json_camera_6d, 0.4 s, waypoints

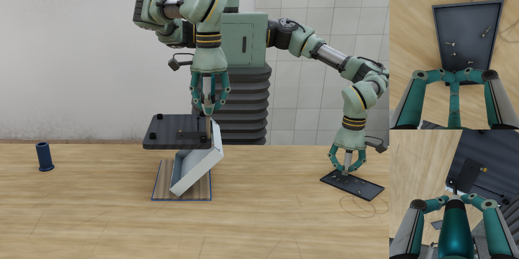R 38 -60 837, 3 93 37, 17 -37 91, 22, tips 0 -19 146, 19 11 146, -14 8 146. L 457 131 1002, 0 93 37, -40 34 -85, 0, tips 0 9 133, 6 -3 131, -6 -3 132. Base. Camera 515, -1 -93 -37
{"right": {"position": [0.038, -0.060, 0.837], "rotation": [-0.986, -0.033, 0.166, 0.166, -0.372, 0.913], "gripper": 0.022, "thumb": [0.000, -0.019, 0.146], "index": [0.019, 0.011, 0.146], "middle": [-0.014, 0.008, 0.146]}, "left": {"position": [0.457, 0.131, 1.002], "rotation": [0.915, 0.145, -0.376, -0.403, 0.337, -0.851], "gripper": 0.000, "thumb": [0.000, 0.009, 0.133], "index": [0.006, -0.003, 0.131], "middle": [-0.006, -0.003, 0.132]}, "base": [0.000, 0.000, 0.000]}

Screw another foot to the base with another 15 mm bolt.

{"right": {"position": [0.038, -0.051, 0.840], "rotation": [-0.986, -0.032, 0.166, 0.166, -0.376, 0.912], "gripper": 0.008, "thumb": [0.000, 0.006, 0.131], "index": [-0.013, -0.010, 0.120], "middle": [0.015, -0.009, 0.124]}, "left": {"position": [0.457, 0.132, 1.002], "rotation": [0.915, 0.145, -0.376, -0.403, 0.338, -0.850], "gripper": 0.000, "thumb": [0.000, 0.004, 0.130], "index": [0.000, 0.000, 0.128], "middle": [0.000, 0.000, 0.127]}, "base": [0.000, 0.000, 0.000]}
